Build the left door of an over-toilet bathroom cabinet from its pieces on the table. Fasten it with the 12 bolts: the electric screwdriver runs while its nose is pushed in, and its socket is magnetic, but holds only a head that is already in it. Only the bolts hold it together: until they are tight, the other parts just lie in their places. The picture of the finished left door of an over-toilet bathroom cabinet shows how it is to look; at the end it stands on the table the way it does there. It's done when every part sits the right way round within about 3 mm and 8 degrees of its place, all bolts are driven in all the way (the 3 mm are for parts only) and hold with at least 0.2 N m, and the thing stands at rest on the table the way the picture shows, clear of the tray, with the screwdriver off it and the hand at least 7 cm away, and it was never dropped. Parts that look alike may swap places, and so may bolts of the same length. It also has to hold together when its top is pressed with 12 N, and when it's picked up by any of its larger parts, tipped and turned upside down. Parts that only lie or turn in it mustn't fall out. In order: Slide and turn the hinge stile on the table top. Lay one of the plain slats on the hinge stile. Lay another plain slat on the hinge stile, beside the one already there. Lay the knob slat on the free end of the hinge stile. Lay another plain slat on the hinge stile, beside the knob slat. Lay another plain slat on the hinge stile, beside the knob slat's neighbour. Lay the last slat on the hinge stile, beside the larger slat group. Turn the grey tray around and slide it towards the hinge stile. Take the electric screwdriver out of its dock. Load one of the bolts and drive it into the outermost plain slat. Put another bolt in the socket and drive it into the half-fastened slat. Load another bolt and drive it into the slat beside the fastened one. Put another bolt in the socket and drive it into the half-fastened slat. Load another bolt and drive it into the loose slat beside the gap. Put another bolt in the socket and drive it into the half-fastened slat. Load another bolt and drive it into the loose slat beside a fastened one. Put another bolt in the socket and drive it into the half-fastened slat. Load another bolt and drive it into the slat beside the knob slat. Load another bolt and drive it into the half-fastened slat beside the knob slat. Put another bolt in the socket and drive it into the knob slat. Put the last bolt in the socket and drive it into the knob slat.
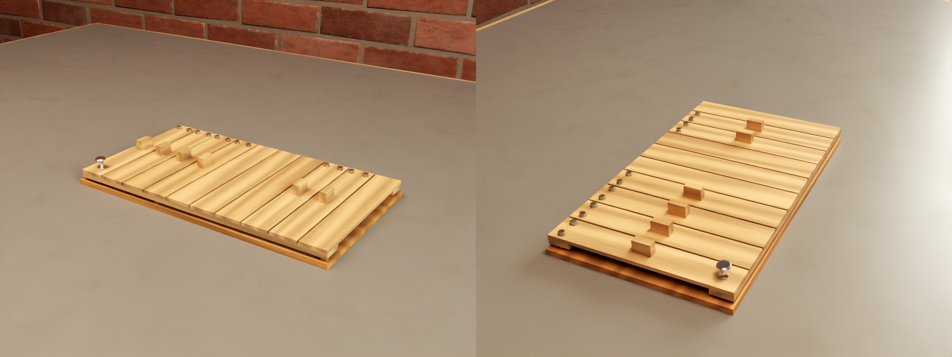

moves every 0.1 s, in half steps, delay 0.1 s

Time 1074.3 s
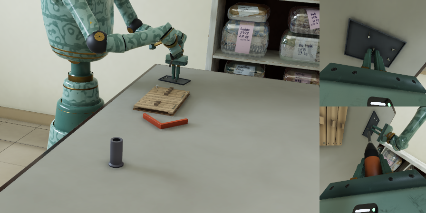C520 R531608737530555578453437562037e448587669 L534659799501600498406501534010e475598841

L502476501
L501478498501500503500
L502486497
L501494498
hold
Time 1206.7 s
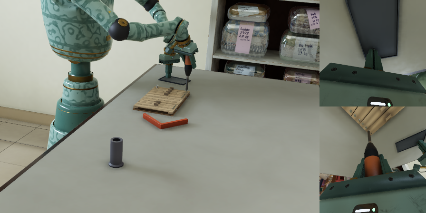C520 R548624737534588533430501571037e467575683 L525661807502600499421501439002e496568863

R499512502
R497514501
R498514499
hold
hold
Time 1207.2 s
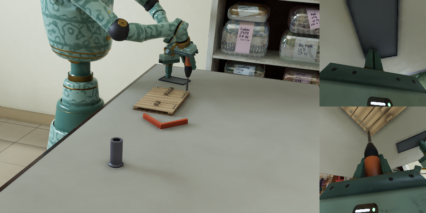C520 R548625737535588532430502571037e467576683 L525661807502600499421501439002e496568863

hold
hold
R499508504
R498506506
R498504506
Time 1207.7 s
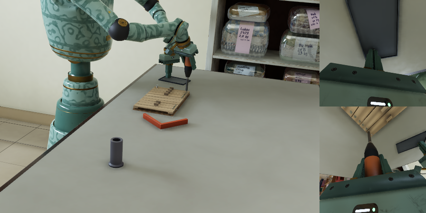C520 R548625737534588532430501571037e468575683 L525661807502600499421501439002e496568863

R498506503
R499506502
R500504500
hold
R502504501
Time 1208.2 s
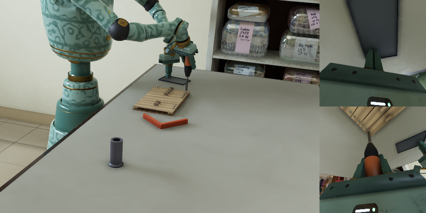C520 R548625737534588533430501571037e468575683 L525661807502600499421501439002e496568863

R501504503
hold
R497504505
hold
R497506501
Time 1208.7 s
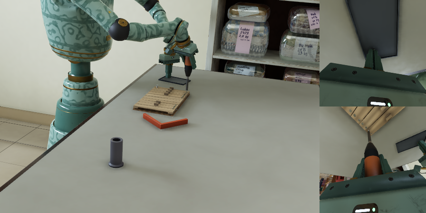C520 R548625737534588532430501571037e467576683 L525661807502600499421501439002e496568863

hold
hold
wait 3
R500504500
R500508500
hold
